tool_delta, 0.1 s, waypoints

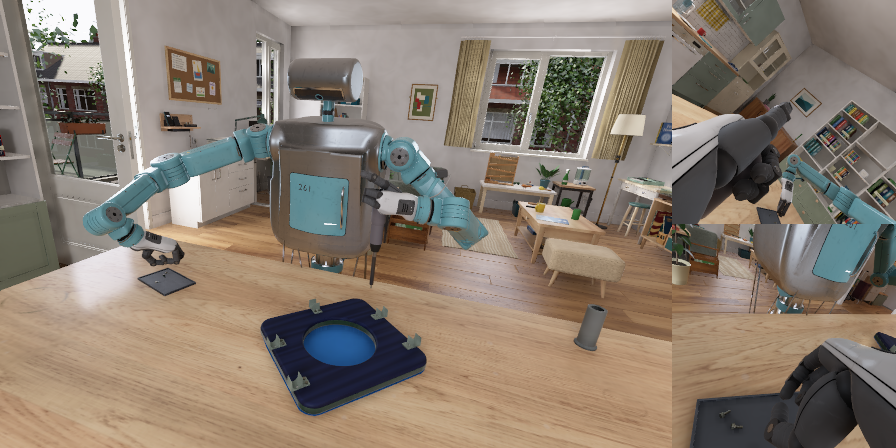R -468 443 882, -8 93 35, 95 -4 32, 0, tips 18 36 107, 19 58 108, 7 43 74. L 65 159 765, -76 -6 65, 65 4 76, 0, tips 65 -95 80, 22 -33 64, 5 -30 62. Base. Camera 497, 2 30 95, 100 -7 0

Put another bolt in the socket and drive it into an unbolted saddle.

R508485539504489485501t500500500m500500500 L444510486500500500500t499499500i500497498m501495497 B500499500
